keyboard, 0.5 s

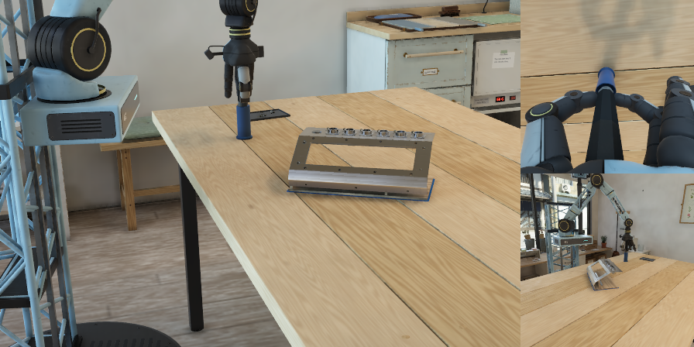R -66 468 2152, 0 100 0, -15 0 99, 22, tips 0 -26 157, 30 107 171, 0 19 160, -30 106 171. Camera 579, -1 31 95, 100 3 0

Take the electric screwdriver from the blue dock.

> a1 r17 x15 ring 0 -2 1
